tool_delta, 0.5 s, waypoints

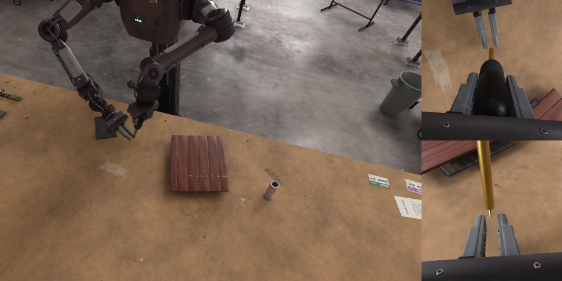R -260 992 799, 75 47 -47, -53 0 -85, 13. L -199 828 760, -27 95 17, 73 8 68, 33. Base. Camera 1038, 10 77 63, 99 -12 0

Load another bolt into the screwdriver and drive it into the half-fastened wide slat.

R503498461494483550500 L459508471500494452467 B500500500
